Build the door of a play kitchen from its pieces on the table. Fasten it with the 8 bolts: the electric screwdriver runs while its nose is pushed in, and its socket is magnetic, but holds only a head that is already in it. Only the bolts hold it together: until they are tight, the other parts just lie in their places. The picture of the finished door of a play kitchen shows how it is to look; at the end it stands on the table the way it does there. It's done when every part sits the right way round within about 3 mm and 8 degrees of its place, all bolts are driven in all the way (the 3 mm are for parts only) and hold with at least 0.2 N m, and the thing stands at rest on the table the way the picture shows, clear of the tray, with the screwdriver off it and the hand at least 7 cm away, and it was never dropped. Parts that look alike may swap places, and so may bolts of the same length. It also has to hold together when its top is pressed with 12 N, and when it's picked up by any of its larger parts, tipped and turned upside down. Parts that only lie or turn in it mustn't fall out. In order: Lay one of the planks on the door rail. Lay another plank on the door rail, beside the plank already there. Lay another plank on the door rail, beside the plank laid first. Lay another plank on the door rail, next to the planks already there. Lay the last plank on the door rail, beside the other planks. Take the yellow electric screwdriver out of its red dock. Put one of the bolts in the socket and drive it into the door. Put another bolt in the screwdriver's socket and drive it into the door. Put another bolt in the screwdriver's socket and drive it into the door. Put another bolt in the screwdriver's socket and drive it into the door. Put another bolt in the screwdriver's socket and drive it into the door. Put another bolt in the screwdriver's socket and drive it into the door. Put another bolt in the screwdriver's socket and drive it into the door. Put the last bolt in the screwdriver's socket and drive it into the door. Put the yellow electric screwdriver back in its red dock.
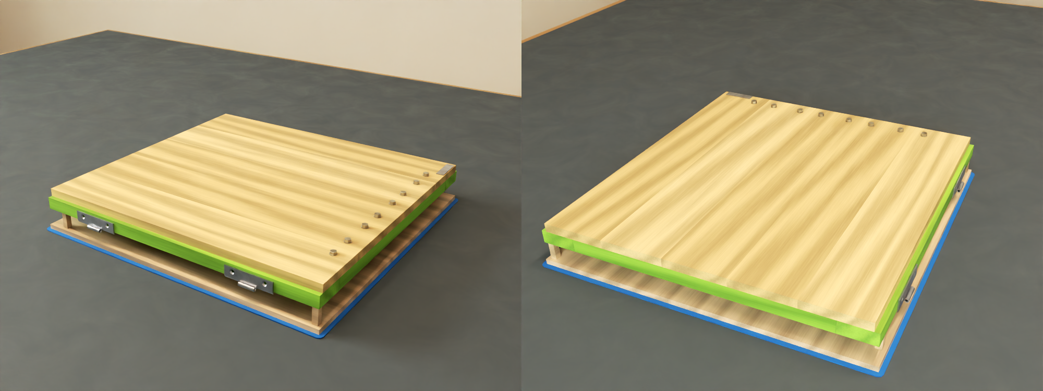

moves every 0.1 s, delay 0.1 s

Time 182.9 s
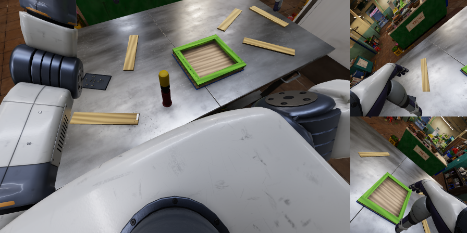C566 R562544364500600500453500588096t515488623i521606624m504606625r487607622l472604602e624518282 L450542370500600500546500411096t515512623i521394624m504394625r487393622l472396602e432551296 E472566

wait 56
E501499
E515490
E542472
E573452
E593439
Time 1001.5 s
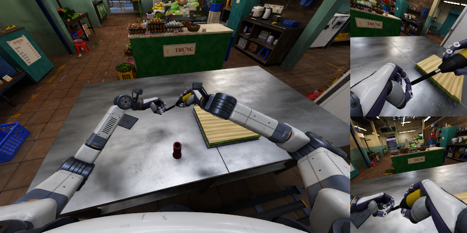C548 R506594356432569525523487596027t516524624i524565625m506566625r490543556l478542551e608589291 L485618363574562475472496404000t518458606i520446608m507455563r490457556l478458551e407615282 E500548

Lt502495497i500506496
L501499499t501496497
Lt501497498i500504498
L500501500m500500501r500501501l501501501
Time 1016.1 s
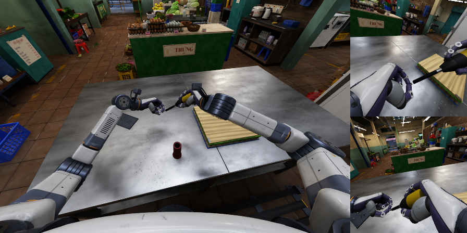C548 R506594356432569525523487596027t516524624i524566625m506566625r490543556l478542551e608589291 L483618363574563476473494404000t518459607i519447608m506455565r490458557l479459552e406615281 E500548

L503499504
L504499505
hold
L501500498
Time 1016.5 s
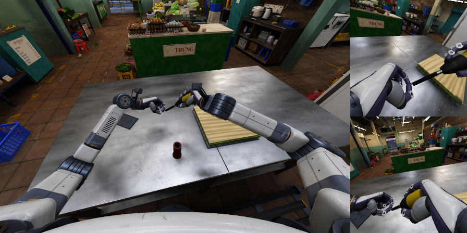C548 R506594356432569525523487596027t516524624i524566625m506566625r490543556l478542551e608589291 L484618364574563476473494404000t518459607i519447608m506455565r490458557l479459552e407614282 E500548

L499500495
L499499494
hold
L501500501
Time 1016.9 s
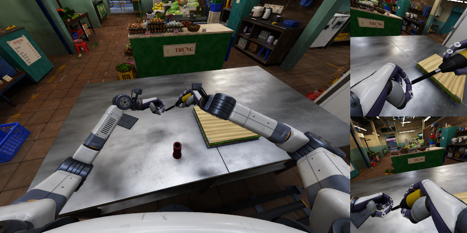C548 R506594356432569525523487596027t516524624i524566625m506566625r490543556l478542551e608589291 L484618362574563476473494404000t518459607i519447608m506455565r490458557l479459552e406615281 E500548

L503500504
L503500505
L502499503
L500499499t501496498
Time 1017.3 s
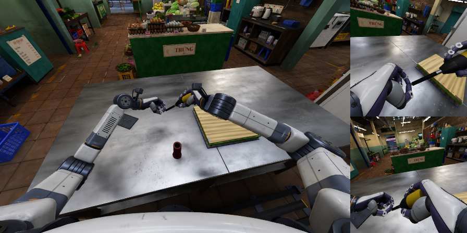C548 R506594356432569525523487596027t516524624i524566625m506566625r490543556l478542551e608589291 L485618364574563476473494404000t518459607i519447608m506455565r490458557l479459552e407615282 E500548

L499499495
L498499494
L498499495
L499499498
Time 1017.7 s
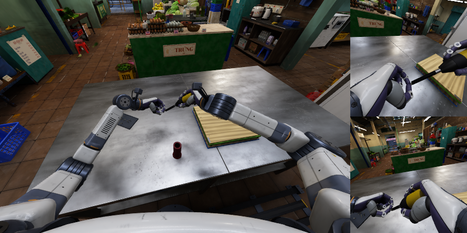C548 R506594356432569525523487596027t516524624i524566625m506566625r490543556l478542551e608589291 L484618362574563476473494404000t518459607i519447608m506455565r490458557l479459552e406615281 E500548

L500500499
hold
hold
L501499500
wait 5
Lt502496498
hold
hold
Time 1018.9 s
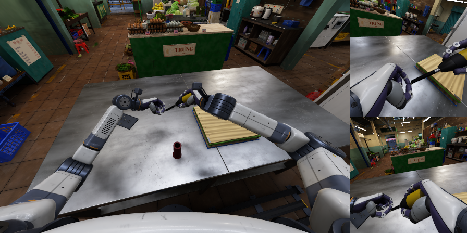C548 R506594356432569525523487596027t516524624i524566625m506566625r490543556l478542551e608589291 L484618362574563476473494404000t518459607i519447608m506455565r490458557l479459552e406615281 E500548

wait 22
Lt502495497
L501500501501500500500t502492495i501507495l500500501
L502500503t503489493i502510493
Rm500487495 L503498502501500501500m500500499r499499499l500500499
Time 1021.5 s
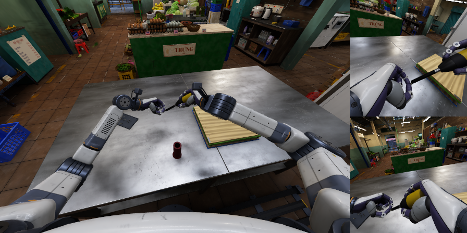C548 R506594356432569526523487596027t516524624i524566625m506566625r490543556l478542551e608589291 L485618363574563476473495404000t518459607i519447608m506455565r490458558l479459552e407615281 E500548

L504496500500499502500m500500498
L504495498499498504500
L503495498499497505500r500499499
L502495499498496506500
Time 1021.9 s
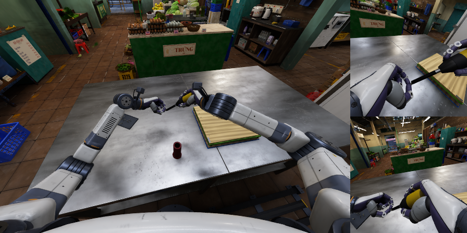C548 R506594356432569526523487596027t516524624i524566625m506566625r490543556l478542551e608589291 L485617363571567478476493403000t518459607i519447608m507455563r490457557l478459551e406614283 E500548

L502496499498496507500l500499500
L502497499499497506500
hold
L502498499500501497500
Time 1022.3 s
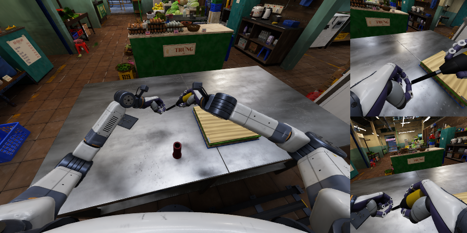C548 R506594357432569526524487596027t516524624i524566625m506566625r490543556l478542551e608589291 L485617363567572479481489402000t518459607i519447608m507455563r490457556l478458551e406612284 E500548

L503498499501504492500
L503499500502505489500
L502499500502505489500
L501500500502504493500
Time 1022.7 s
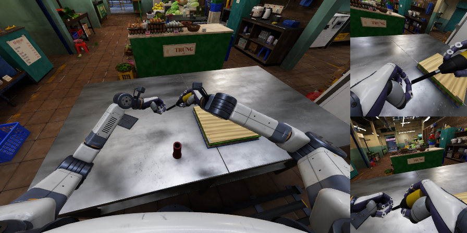C548 R507594357433569526524487596027t515524624i524566625m506566625r490543556l478542551e608589291 L485617363574563476474494404000t518459607i519447608m507455563r490457556l478458551e407615282 E500548

L500500500501502498500t503488493
L501500500
hold
hold
hold
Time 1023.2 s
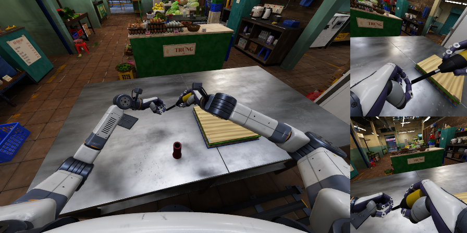C548 R506594357433569526524487596027t515524624i524566625m506566625r490543556l478542551e608589291 L485617363574562476473495404000t518459607i519447608m507455563r490457556l478458551e407615282 E500548

hold
Rt504529490
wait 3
L501499499t503491494i502508495
Lt503493496i501506497
L500499500t502494497i500505497
L501499500t501496497i499504497
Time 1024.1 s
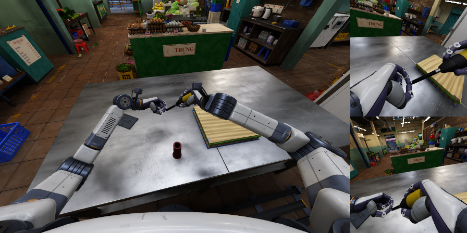C548 R506594356432569526523487596027t516524624i524566625m506566625r490543556l478542551e608589291 L485617363574562476473495404000t518459607i519447608m506455563r490457556l478458551e407615282 E500548

L500500501t501496498i500503498m500500501r500501500l501501500
L499501501t501497498m500500502r500501501l501501501
L498502501i500502499m500500503r500501502l501501502
Rt504529490 L496504501m500500503r500501503
